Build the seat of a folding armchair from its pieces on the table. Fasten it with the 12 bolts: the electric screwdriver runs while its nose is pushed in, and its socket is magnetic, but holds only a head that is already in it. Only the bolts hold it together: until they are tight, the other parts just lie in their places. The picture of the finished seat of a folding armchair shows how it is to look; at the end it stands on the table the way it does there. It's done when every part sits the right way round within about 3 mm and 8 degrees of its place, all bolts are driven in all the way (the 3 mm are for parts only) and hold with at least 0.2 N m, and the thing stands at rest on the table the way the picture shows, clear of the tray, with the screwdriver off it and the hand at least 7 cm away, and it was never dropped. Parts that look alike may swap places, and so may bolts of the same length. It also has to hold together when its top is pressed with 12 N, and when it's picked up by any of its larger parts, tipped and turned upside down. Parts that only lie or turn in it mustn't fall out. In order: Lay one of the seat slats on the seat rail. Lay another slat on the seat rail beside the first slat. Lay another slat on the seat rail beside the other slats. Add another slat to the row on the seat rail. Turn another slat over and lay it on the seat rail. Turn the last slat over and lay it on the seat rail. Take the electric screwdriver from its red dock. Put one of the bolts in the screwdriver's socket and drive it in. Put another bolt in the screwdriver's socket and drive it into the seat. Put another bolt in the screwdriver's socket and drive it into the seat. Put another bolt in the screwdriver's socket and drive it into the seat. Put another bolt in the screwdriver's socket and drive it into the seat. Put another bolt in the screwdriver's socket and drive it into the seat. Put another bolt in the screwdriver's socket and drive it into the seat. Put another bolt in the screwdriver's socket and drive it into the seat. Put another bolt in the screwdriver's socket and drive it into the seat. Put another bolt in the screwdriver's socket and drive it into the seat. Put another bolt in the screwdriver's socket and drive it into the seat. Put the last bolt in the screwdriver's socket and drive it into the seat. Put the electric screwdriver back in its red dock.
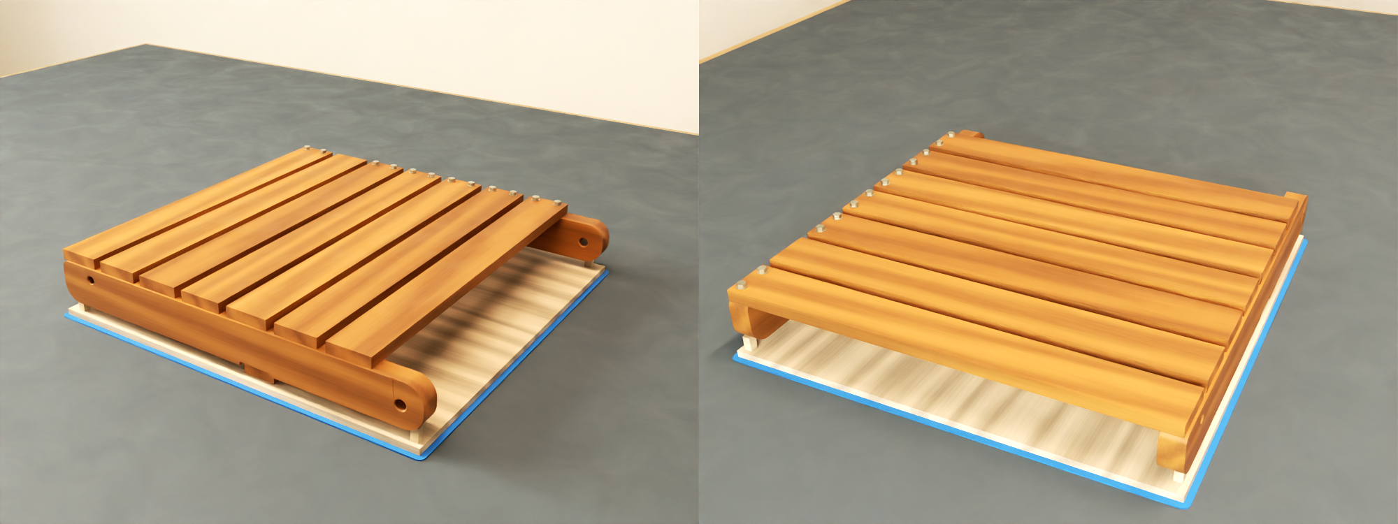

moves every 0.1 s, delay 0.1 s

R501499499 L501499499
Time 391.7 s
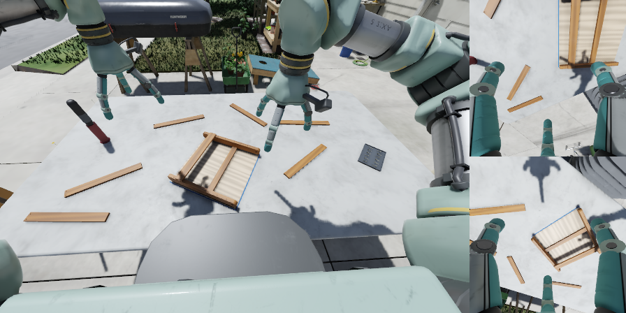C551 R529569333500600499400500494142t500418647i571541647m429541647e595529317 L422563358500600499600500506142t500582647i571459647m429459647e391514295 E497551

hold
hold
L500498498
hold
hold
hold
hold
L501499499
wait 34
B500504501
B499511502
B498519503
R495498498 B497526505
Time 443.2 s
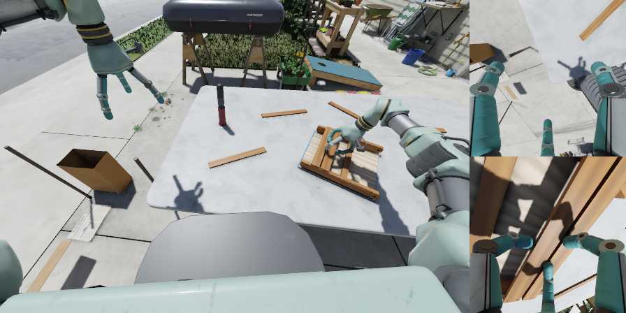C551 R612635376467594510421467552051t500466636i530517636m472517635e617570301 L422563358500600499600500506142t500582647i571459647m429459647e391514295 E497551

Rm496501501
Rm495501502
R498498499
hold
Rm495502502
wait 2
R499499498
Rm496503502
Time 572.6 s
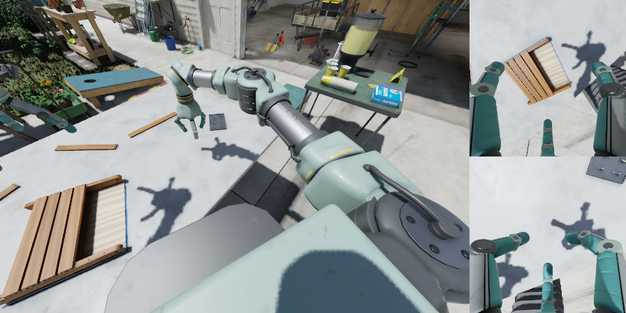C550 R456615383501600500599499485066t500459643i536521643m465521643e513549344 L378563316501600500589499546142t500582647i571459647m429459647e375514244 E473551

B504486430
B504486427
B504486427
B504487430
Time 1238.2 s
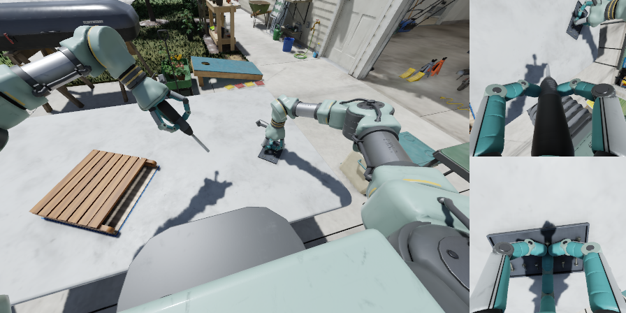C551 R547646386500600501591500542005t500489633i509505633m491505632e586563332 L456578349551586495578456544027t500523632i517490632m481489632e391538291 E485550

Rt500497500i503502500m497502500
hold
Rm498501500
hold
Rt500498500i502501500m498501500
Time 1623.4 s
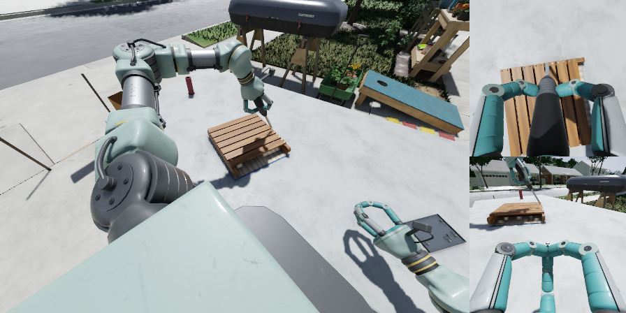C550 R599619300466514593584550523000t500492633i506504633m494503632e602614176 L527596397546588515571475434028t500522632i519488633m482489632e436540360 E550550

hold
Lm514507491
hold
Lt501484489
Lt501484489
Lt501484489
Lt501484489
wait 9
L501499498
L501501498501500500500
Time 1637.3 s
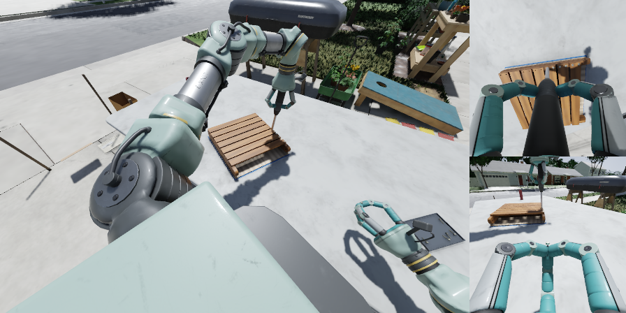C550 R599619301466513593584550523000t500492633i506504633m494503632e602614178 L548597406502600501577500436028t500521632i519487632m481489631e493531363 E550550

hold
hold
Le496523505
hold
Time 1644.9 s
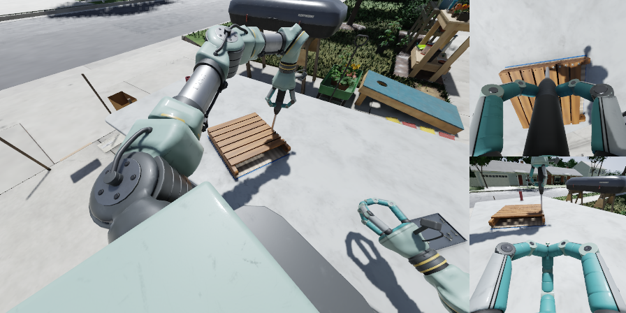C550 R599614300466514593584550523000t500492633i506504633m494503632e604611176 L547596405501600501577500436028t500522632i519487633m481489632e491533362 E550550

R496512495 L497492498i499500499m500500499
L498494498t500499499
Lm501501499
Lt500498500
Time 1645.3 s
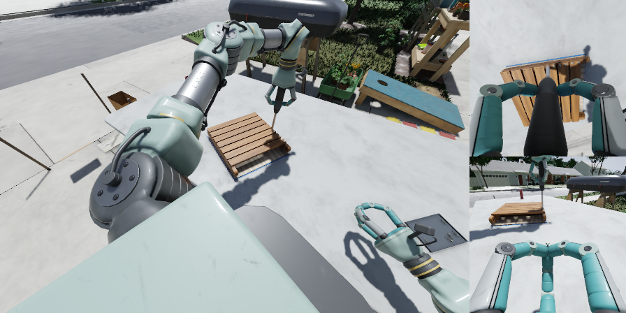C550 R597618298466514593584550523000t500492633i506504633m494503632e602613174 L547594405501600500577500436031t500523632i520486633m480488632e490532361 E550550

L499497498
Lt500494497i492507494m508505495
Lt500488493i483512488m517509489
Lt500483488i477515481m522513482
Lt500483489i478514483m521512484
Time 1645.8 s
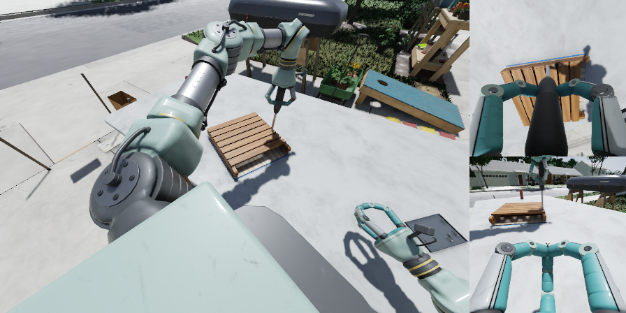C550 R597618298466514593584550523000t500492633i506504633m494503632e601613174 L547594405501600500577499436028t500522632i519487632m481490631e490531361 E550550

L499496498
L499494497
L499490497i478514482
L499483497t500483488
L499476498
L500473498
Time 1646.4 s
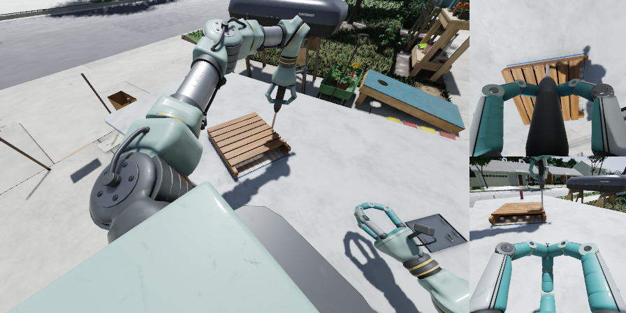C550 R597618298466514593584550523000t500492633i506504633m494503632e601613174 L546591404501600500577499436028t500522632i519488632m482490632e490530361 E550550

L501476496
L504484490499500500500
L508492479497500499500
L514495466494500498500i478513483
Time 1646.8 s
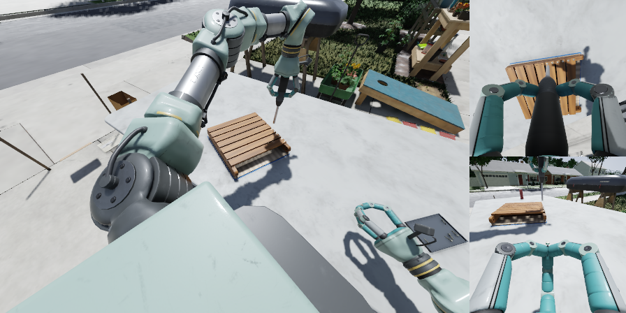C550 R597618298466514593584550523000t500492633i506504633m494503632e601613174 L547584404501600500577499436028t500522632i519488632m482490632e491526360 E550550

L519494456493500497500
L522492451492500497500
L524491449492500497500
L524491447491500497500
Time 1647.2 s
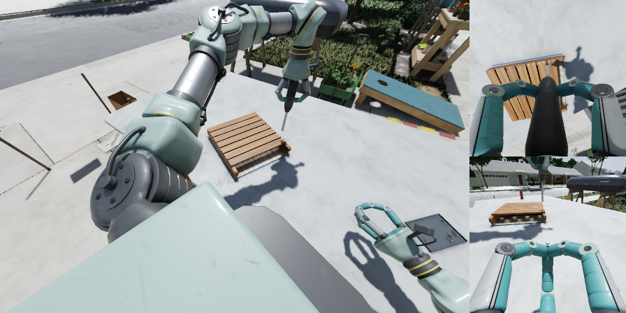C550 R597618298466514593584550523000t500492633i506504633m494503632e602613174 L554582389504600492576491436028t500522632i519487632m482490632e490524359 E550550

L524492446491500497500
L523493447491500497500
L523493448491499496500
L523492449491499496500m520512484
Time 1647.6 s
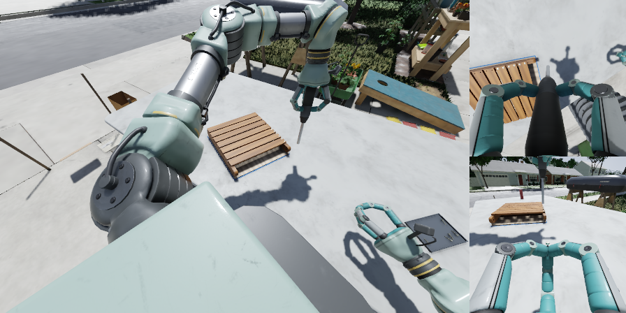C550 R597618298466514593584550523000t500492633i506504633m494503632e601613174 L564580369508598480576482438028t500522632i519487632m482490632e492524359 E550550

L522491450491500496500
L522490450491500497500
L523490449491500497500
L524490447492500497500
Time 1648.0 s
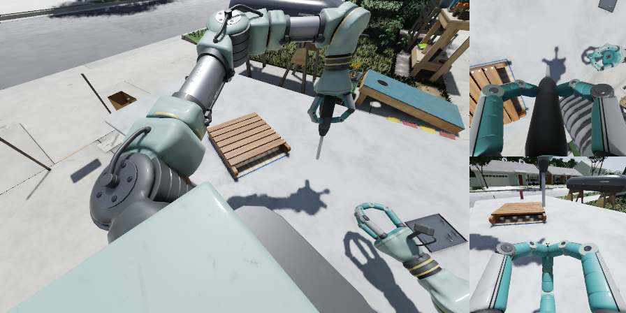C550 R597618298466514593584550523000t500492633i506504633m494503632e601613174 L573577350512594469575471441028t500522632i519487632m481490632e496526358 E550550

L524492447492500497500
L522493448491500496500
L519495454492500497500
L515498461493500497500
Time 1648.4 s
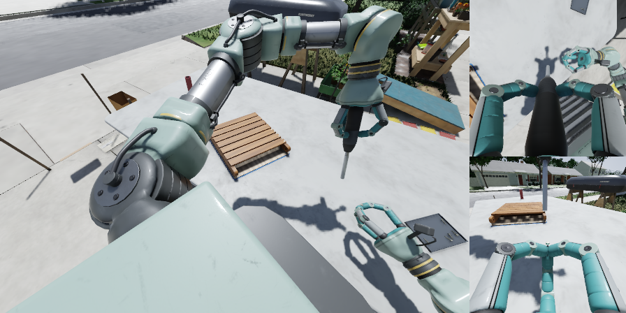C550 R597618298466514593583550523000t500492633i506504633m494503632e601613174 L583575330516590459574462445028t500522632i519487632m481490632e503528356 E550550

L511501473t500483488
L505503484
L501502494i479514483
L499501498
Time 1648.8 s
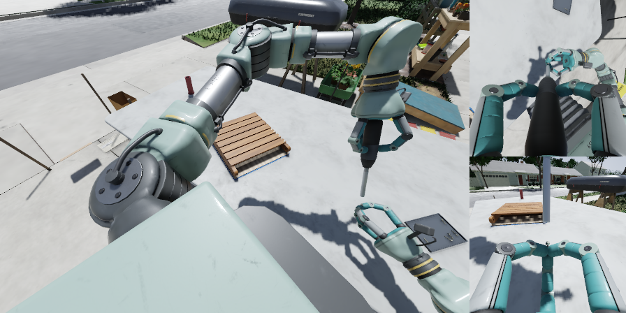C550 R597618298466514593583550523000t500492633i506504633m494503632e601613174 L588575319518587454573457447028t500522632i519487632m481490632e508531355 E550550

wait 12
Li479514484
hold
hold
hold
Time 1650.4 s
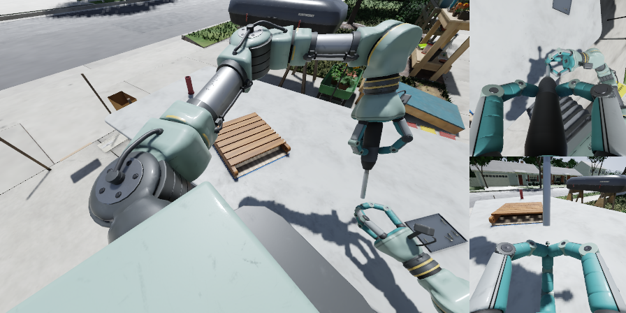C550 R597618298466514593583550523000t500492633i506504633m494503632e601613174 L588576318518587454573457447028t500522632i519487633m482490632e508531355 E550550

hold
Lm520512485
Li479513484
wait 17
Li480513485
Lt500483487
hold
hold
hold
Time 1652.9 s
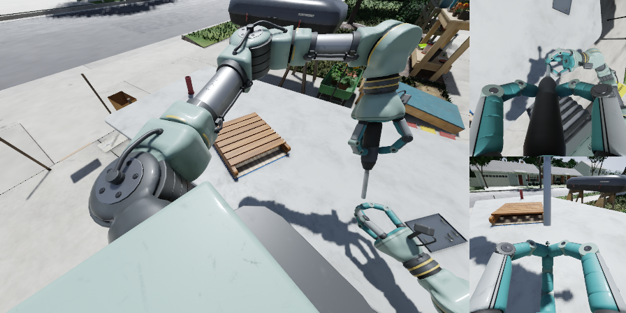C550 R597618298466514593583550523000t500492633i506504633m494503632e601613174 L588576318518587454573457447028t500522632i519487633m482489632e508531355 E550550

hold
Lm519512485
Lt500484488
hold
Lm519512486
Li481513486
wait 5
Lm518511486
hold
hold
hold
hold
L500499498
L502501497
L502503495501499500500
L501505495
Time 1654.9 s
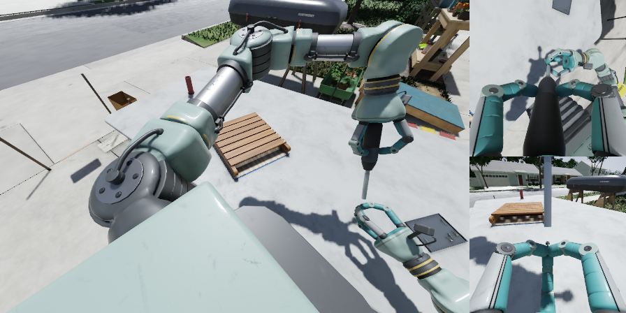C550 R597618298466514593584550523000t500492633i506504633m494503632e601613174 L588577318518587454573457447028t500521632i519487633m482489632e509532354 E550550

L500506495
L499505496
L499503497
R499498500 L500502498501500500500
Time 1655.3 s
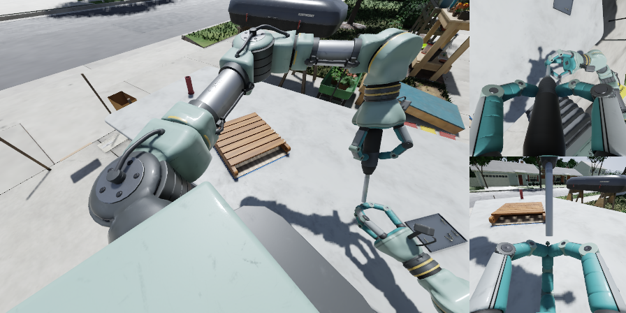C550 R597618298466514593583550523000t500492633i506504633m494503632e601613174 L589580316518587455574457447028t500521632i519487633m482489632e509533354 E550550

L500501498
L500500497501500500500
L500499497501500500500
L500498497502500500500
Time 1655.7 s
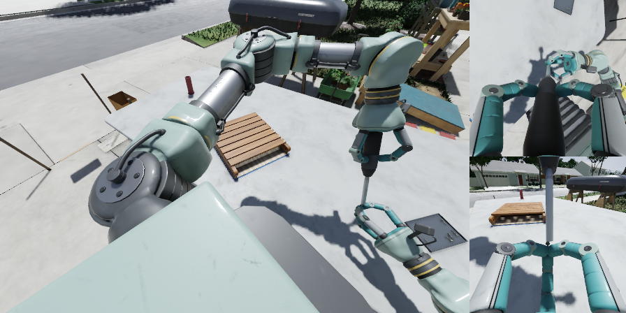C550 R597618298466514593583550523000t500492633i506504633m494503632e601613174 L590581315518588456574458447028t500521632i519487633m482489632e510533354 E550550

L499497496
L499496496502500501500
L500496495503500501500
L501496493504500502500
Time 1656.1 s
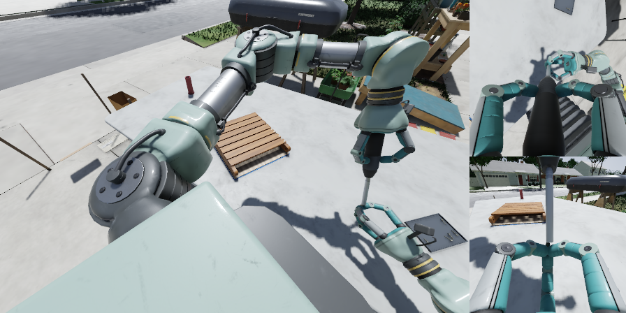C550 R597618298466514593583550523000t500492633i506504633m494503632e601613174 L590581314518589457574459446028t500521632i519487633m482489632e511532353 E550550

L502495490506501502500
L503494488509500503500
L503493485511500504500
Rt500505497i494496495m506497496 L503493482512500504500
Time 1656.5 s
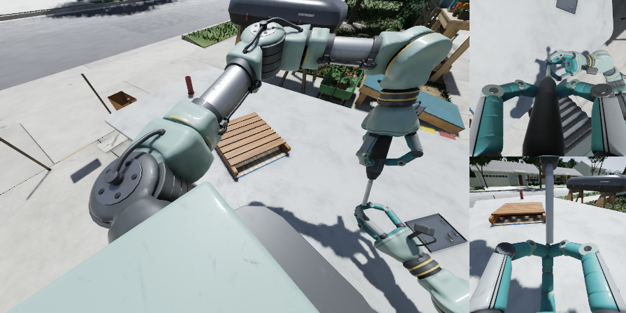C550 R597618298466514593583550523000t500492633i506504633m494503632e601613174 L591579311515592464575466443028t500521632i519487633m482489632e515528350 E550550

Rt500506497i493495495 L504494481512500504500
Rt500506496i492495494m507496495 L505495482512500504500
L504496484512500504500
L503496486511500503500
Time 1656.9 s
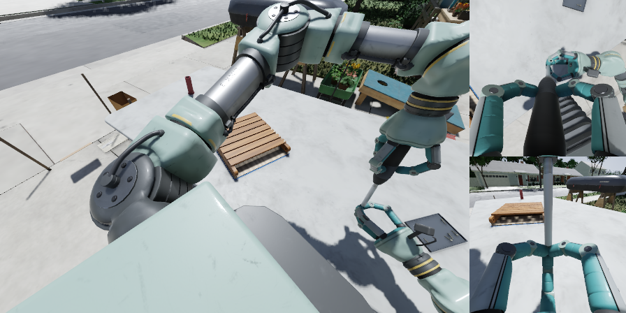C550 R597618298466513593583550523000t500493633i506505633m494504632e601613175 L593578305509597479576480439028t500521632i519487633m482489632e522521342 E550550

L502497490508500503500
L501497494505500502500
L499498497
hold
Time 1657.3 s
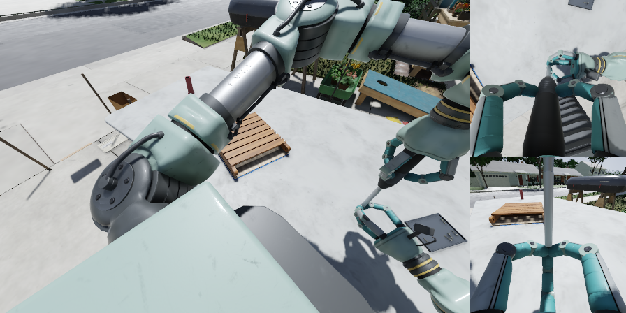C550 R597618298466513593583550523000t500493633i506505633m494503632e601614175 L594577302505599490577490437028t500521632i519487633m482489632e527516335 E550550

hold
hold
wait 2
Ri493494494
hold
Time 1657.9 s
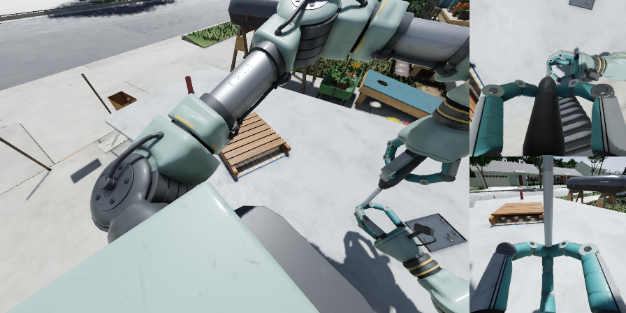C550 R597618298466513593583550523000t500493633i506505633m494503632e601614175 L594577301505599491577491437028t500521632i519487633m482489632e528516335 E550550

hold
L501499500500499502500
L507499500500496506500
L512499498502494510500
L514498493505492511500
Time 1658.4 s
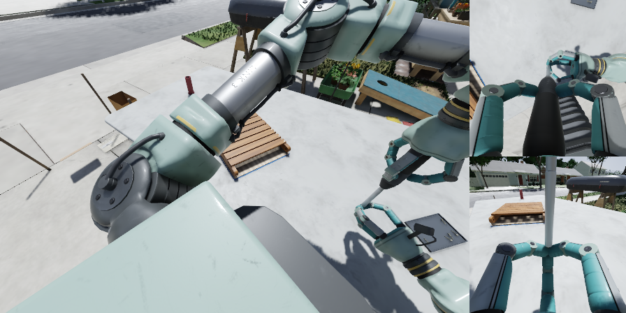C550 R597618298466513593584550523000t500493633i506505633m494503632e601614175 L597577301500600491579494439028t500521632i519487633m482489632e530516333 E550550

L511497487509490509500
L505497482513488504500
L496498481515488498500
L487498484513488491500
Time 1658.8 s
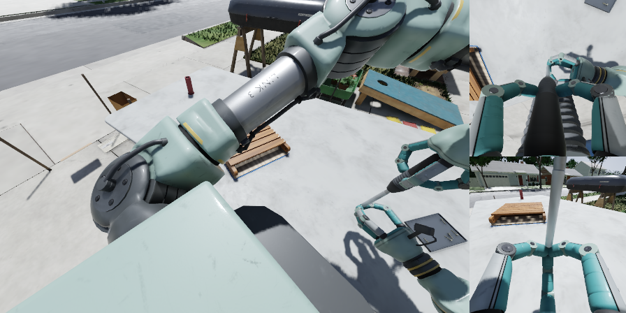C550 R597618298466513593583550523000t500493633i506505633m494503632e601613175 L600577296491600503587510451028t500521632i519487633m482489632e539514320 E550550

L481498492507488487500
L478498502500487485500
L480498511493487487500
L487499518487487491500
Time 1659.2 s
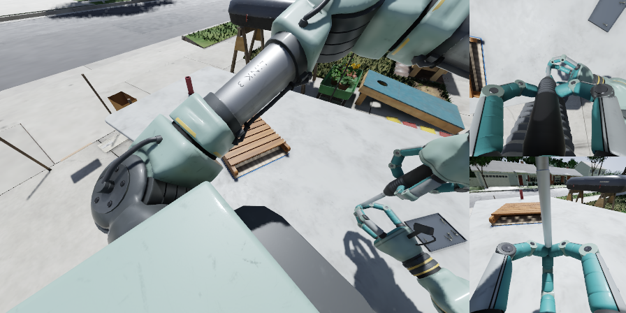C550 R597618298466513593583550523000t500493633i506505633m494503632e601614175 L594577294505599510594498466028t500521632i519487633m482489632e534510324 E550550

L497499520485487498500
L507499518486487506500
R499498499 L515498511491488512500
L519498502498488515500i481513486
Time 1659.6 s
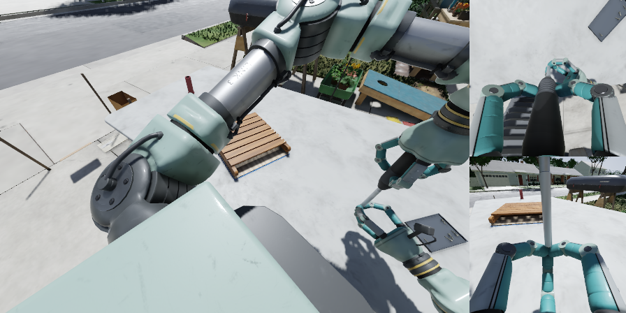C550 R597618298466514593584550523000t500493633i506505633m494503632e602613174 L595577301505600493599494484028t500521632i519487633m482489632e527515334 E550550

L518498491506488514500
L512498482512488509500
L502497479515488502500m518511487
L492497481515487495500
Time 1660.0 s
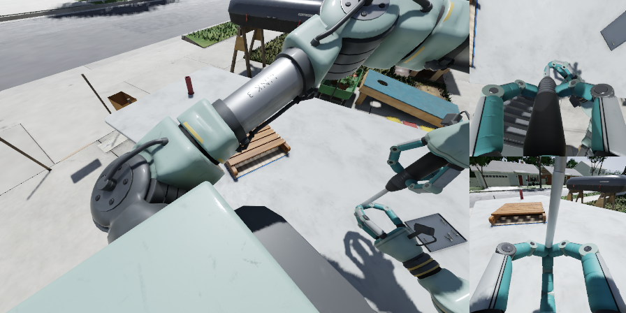C550 R597618298466513593583550523000t500493633i506505633m494503632e601613175 L600577297490599500599510500028t500521632i519487633m482489632e538515321 E550550

L484497489511487489500
L478497498504487485500i481512487
L479497506496488485500
L484497514489487488500t500485488
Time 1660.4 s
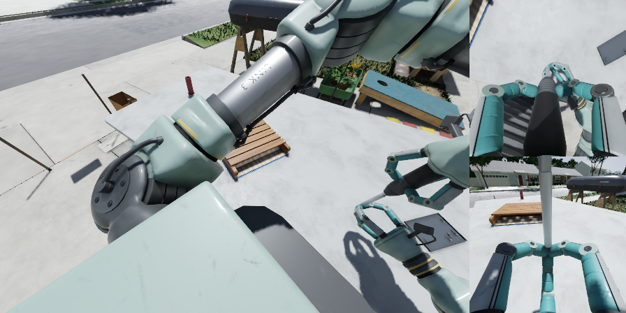C550 R597618298466513593583550523000t500493633i506504633m494503632e601613175 L595577294502599511598496518028t500521632i519487633m482489632e535510322 E550550

L494497517487487496500m517511487
L506497514490487504500i482512487
L512497505495488509500
Rt500504497i495496496m504498497 L510497496501489507500
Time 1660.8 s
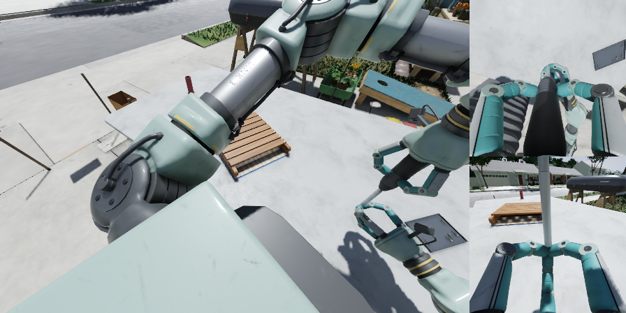C550 R597618298466514593584550523000t500493633i506504633m494503632e602613174 L595577299504600498594497535028t500521632i519487633m482489632e529514332 E550550

L504496492504491504500
Ri494496495m505497497 L499495495504495501500
Rt500505496m506497496 L498494499
Rt500506496i492495494m507496495 L498494501
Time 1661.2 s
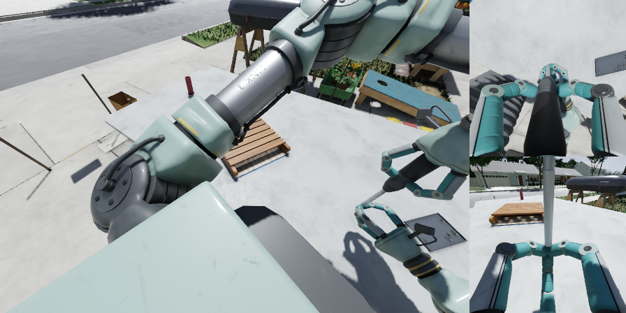C550 R597618298466513593583550523000t500492633i507504633m494503632e601613175 L597576297499600502590501544028t500521632i519487633m482489632e533513327 E550550

hold
Rt500504497i495497496m504498497
L498497499
hold
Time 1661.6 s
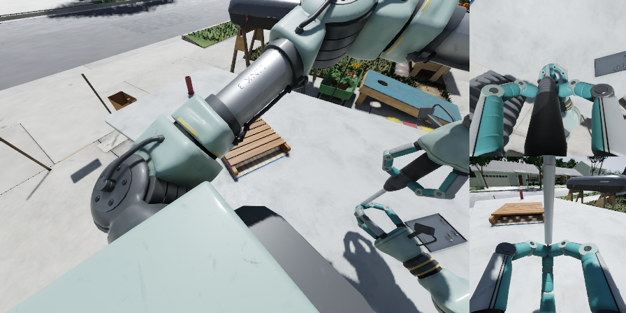C550 R597618298466513593583550523000t500492633i506504633m494503632e601613175 L597576297499600502590501544028t500521632i519487633m482489632e534512326 E550550

hold
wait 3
Li482513487
hold
hold
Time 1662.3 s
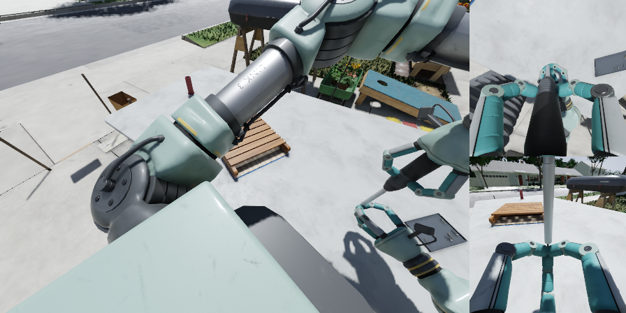C550 R597618298466513593583550523000t500492633i506504633m494503632e601613175 L597576297499600502590500544028t500521632i519487633m482489632e533512326 E550550

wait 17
Rt500502499i498498498m502499499
Rt500499500i501500500m499501501
Rt500495500i505502500m495503501
Rm495503500 Lm518510487
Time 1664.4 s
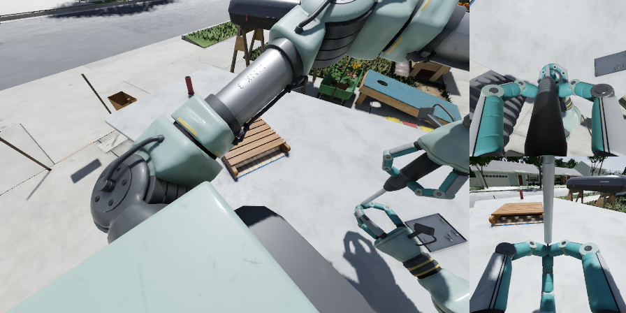C550 R597618298466513593583550523001t500491633i507504633m493504633e601613175 L597576297499600502590500544028t500521632i519487633m482489632e533512326 E550550

hold
hold
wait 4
L498497500
L498495500
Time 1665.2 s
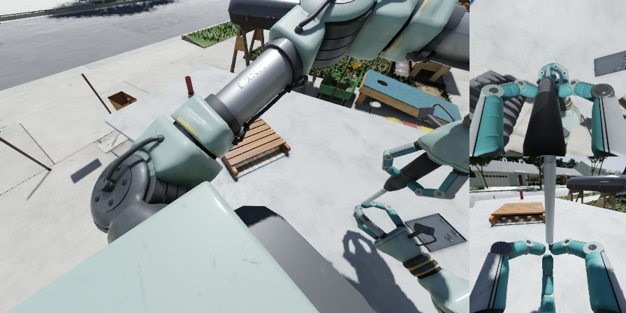C550 R597618298466513593583550523010t500487633i511506633m488507633e601613175 L597576297499600502590500544028t500521632i519487633m482489632e533512326 E550550

L499493500
L499490500
R499498497 L499487500
R501497491 L499484500
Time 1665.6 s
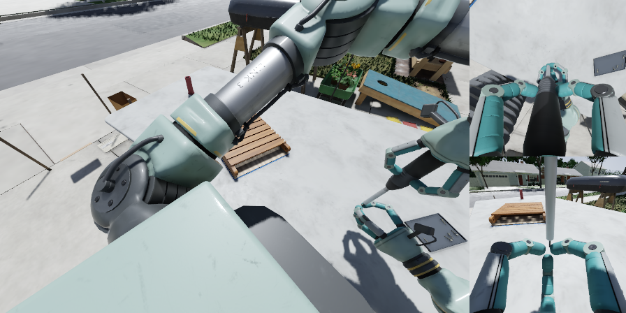C550 R597618298466513593583550523010t500487633i511506633m488507633e601613175 L597574297499600502590500544028t500521632i519487633m482489632e533511326 E550550

R506498489494501506500 L492487509500503499500
R512500491486503514500 L480493522501507497500
R517501494480506521500t500499500i500501500 L469500536502511495500
R519501496477508523500 L464504545503514494500
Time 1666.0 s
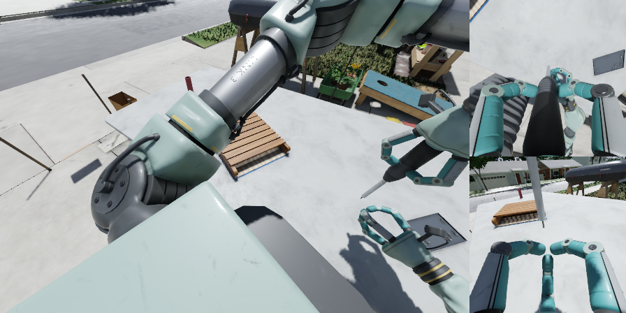C550 R601619295466520592578561515010t500487633i511506633m488507633e603610173 L593570303501600503592498539028t500521632i519487633m482489632e529509329 E550550

R520501496475509524500 L464506548503515494500
R521500496475511524500 L466506547503515494500
R521501495475513524500t500499500i501500500m499501500 L467506546504514494500
R520500495476514523500 L465506545504514495500
